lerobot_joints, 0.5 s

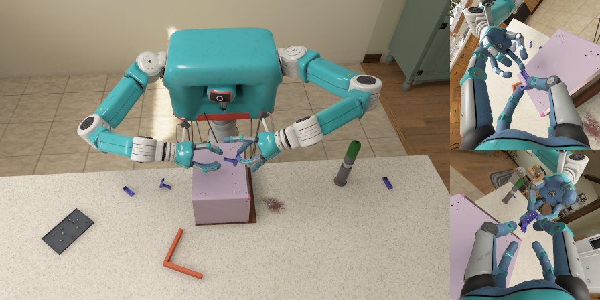R joints 66 47 -38 97 124 -52 46, 489 -31 279, -2 97 -26, 100 2 0, 39, tips 0 -26 123, 26 0 123, 0 26 123, -26 0 123. L joints 95 57 -71 90 -36 55 -143, 491 40 292, -9 -84 -54, -99 10 0, 12, tips 0 14 122, 76 0 122, 0 -11 121, -79 0 121. Torso joints 333. Base. Camera 1151 -21 1088, -65 2 -76, 3 100 -1
{"right_j1.pos": 65.7, "right_j2.pos": 46.9, "right_j3.pos": -38.3, "right_j4.pos": 97.0, "right_j5.pos": 124.0, "right_j6.pos": -52.1, "right_j7.pos": 45.6, "right_grip.pos": 31, "right_thumb_x.pos": 0.0, "right_thumb_y.pos": -26.4, "right_thumb_z.pos": 123.4, "right_index_x.pos": 26.5, "right_index_y.pos": 0.0, "right_index_z.pos": 123.2, "right_middle_x.pos": 0.0, "right_middle_y.pos": 26.5, "right_middle_z.pos": 123.0, "right_ring_x.pos": -26.1, "right_ring_y.pos": 0.0, "right_ring_z.pos": 122.8, "left_j1.pos": 95.1, "left_j2.pos": 56.7, "left_j3.pos": -70.9, "left_j4.pos": 90.3, "left_j5.pos": -35.8, "left_j6.pos": 54.7, "left_j7.pos": -143.5, "left_grip.pos": 9, "left_thumb_x.pos": 0.0, "left_thumb_y.pos": 14.0, "left_thumb_z.pos": 121.7, "left_index_x.pos": 75.8, "left_index_y.pos": 0.0, "left_index_z.pos": 121.8, "left_middle_x.pos": 0.0, "left_middle_y.pos": -11.1, "left_middle_z.pos": 121.1, "left_ring_x.pos": -79.1, "left_ring_y.pos": 0.0, "left_ring_z.pos": 120.7, "t1.pos": 333.1, "forward.pos": 0.0, "left.pos": 0.0, "turn_left.pos": 0.0}

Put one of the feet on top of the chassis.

{"right_j1.pos": 66.5, "right_j2.pos": 47.9, "right_j3.pos": -43.4, "right_j4.pos": 103.9, "right_j5.pos": 113.8, "right_j6.pos": -40.2, "right_j7.pos": 54.6, "right_grip.pos": 31, "right_thumb_x.pos": 0.0, "right_thumb_y.pos": -26.2, "right_thumb_z.pos": 123.4, "right_index_x.pos": 26.3, "right_index_y.pos": 0.0, "right_index_z.pos": 123.5, "right_middle_x.pos": 0.0, "right_middle_y.pos": 26.8, "right_middle_z.pos": 123.1, "right_ring_x.pos": -26.5, "right_ring_y.pos": 0.0, "right_ring_z.pos": 122.9, "left_j1.pos": 95.1, "left_j2.pos": 56.7, "left_j3.pos": -70.9, "left_j4.pos": 90.3, "left_j5.pos": -35.8, "left_j6.pos": 54.7, "left_j7.pos": -143.5, "left_grip.pos": 0, "left_thumb_x.pos": 0.0, "left_thumb_y.pos": 5.2, "left_thumb_z.pos": 117.4, "left_index_x.pos": 75.8, "left_index_y.pos": 0.0, "left_index_z.pos": 121.8, "left_middle_x.pos": 0.0, "left_middle_y.pos": 0.8, "left_middle_z.pos": 114.7, "left_ring_x.pos": -79.0, "left_ring_y.pos": 0.0, "left_ring_z.pos": 120.8, "t1.pos": 333.1, "forward.pos": 0.0, "left.pos": 0.0, "turn_left.pos": 0.0}
